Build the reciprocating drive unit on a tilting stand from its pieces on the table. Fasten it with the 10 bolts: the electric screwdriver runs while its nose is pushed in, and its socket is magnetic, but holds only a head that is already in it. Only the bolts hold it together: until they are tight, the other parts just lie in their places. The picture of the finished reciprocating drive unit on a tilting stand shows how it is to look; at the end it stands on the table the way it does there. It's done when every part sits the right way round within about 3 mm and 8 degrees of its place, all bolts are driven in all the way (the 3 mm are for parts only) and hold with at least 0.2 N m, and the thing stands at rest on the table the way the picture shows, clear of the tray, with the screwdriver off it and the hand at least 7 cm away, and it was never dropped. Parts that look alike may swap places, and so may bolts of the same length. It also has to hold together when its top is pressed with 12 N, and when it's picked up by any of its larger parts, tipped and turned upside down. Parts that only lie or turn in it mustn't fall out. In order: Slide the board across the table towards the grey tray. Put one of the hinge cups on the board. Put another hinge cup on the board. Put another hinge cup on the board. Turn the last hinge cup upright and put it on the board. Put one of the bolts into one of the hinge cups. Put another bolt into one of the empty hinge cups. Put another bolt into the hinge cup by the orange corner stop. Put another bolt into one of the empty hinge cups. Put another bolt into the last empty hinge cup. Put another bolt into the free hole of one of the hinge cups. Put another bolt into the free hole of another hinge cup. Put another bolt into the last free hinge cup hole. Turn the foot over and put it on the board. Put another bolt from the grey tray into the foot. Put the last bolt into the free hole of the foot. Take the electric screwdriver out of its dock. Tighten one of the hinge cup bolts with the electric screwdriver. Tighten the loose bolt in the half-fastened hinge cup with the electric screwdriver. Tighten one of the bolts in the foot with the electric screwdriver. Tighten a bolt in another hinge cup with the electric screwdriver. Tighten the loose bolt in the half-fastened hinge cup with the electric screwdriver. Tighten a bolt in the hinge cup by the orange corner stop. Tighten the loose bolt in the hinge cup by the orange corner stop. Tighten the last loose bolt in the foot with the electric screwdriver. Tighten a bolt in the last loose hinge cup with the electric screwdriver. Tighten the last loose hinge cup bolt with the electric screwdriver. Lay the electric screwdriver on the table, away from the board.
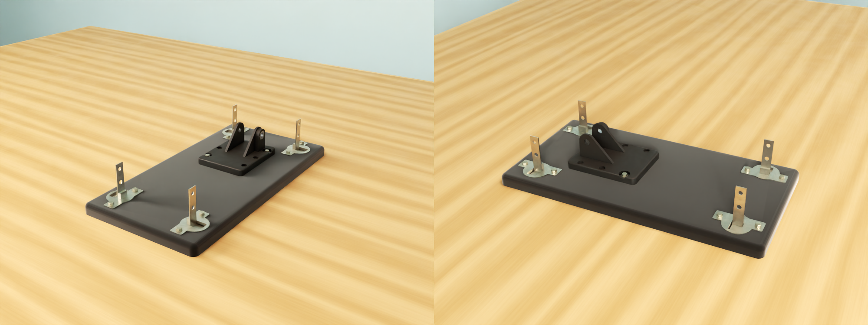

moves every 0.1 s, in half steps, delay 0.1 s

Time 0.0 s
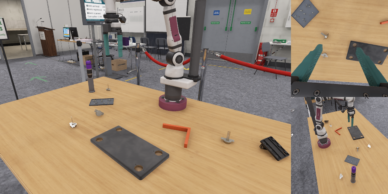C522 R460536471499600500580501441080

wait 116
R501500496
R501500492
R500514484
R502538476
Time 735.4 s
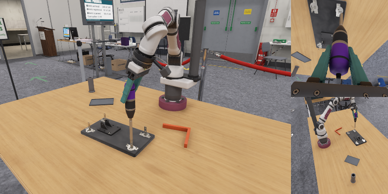C522 R483561397464591521453502412036

hold
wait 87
R497494504
R491488509
R482486512
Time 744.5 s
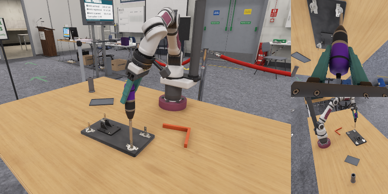C522 R483561398464591521453502412036

R478494515
R478508515
R482522512
R489532508
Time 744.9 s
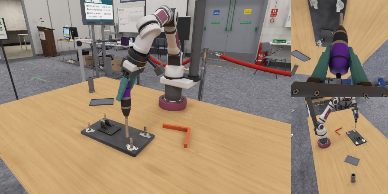C522 R478561400464591521453502412036

R495538505
R498536502
R498528502
R500516502
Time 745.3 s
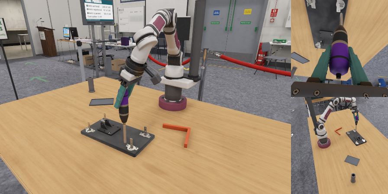C522 R476569402464591521453502412036

hold
hold
hold
hold
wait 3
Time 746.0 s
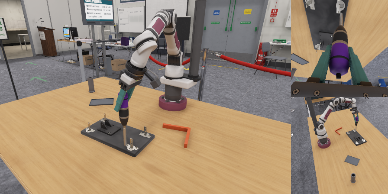C522 R476571402464591521453502412036

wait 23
R500500498
R502504498
R502506500
R500506500
R502502502
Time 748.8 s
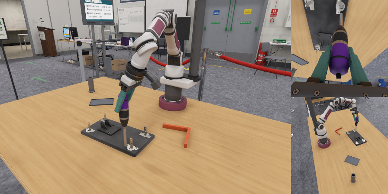C522 R477572402464591521453502412036

hold
R504498503
R504498503
R504498503
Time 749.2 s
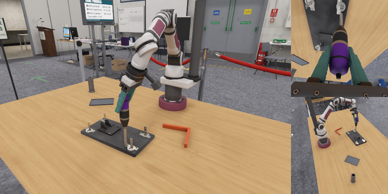C522 R477573402464591521453502412036

hold
R502498502
R502498502
hold
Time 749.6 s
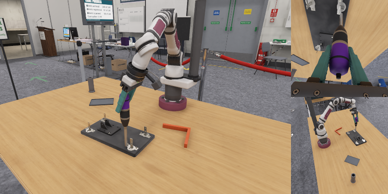C522 R477572403464591521453502412036

hold
R500496500
R500492498
R500490498
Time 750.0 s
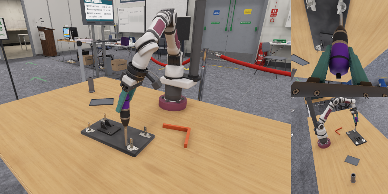C522 R477572403464591521453502412036

R502488500
R503488505
R505492507
R505496505
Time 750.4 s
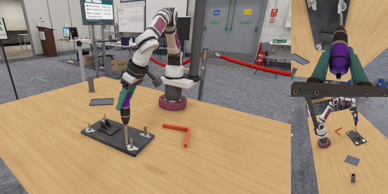C522 R478570403464591521453502412036

R505498505
hold
R502498500
hold
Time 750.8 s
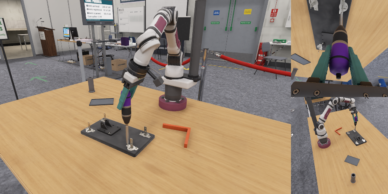C522 R479570404464591521453502412036

hold
hold
hold
hold
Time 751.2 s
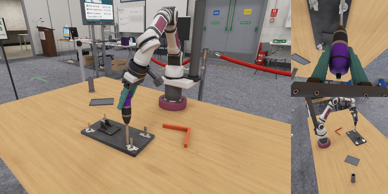C522 R479570404464591521453502412036

hold
hold
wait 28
R500492500
R500478500
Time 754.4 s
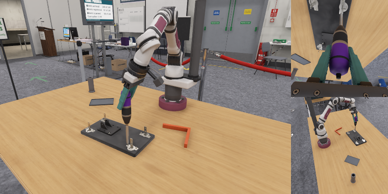C522 R479570404464591521453502412036

R502462500
R506452503
R512452504
R518464503
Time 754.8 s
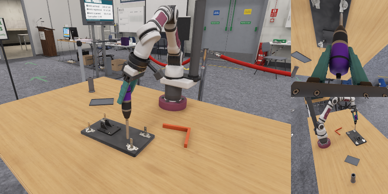C522 R479563404464591521453502412036

R522480503
R526498504
R524508502
R514512500
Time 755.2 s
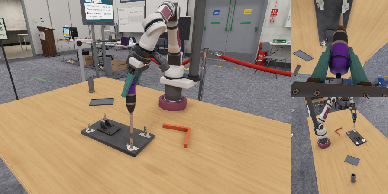C522 R484559405464591521453502412036

R504510501
hold
R500500500
hold
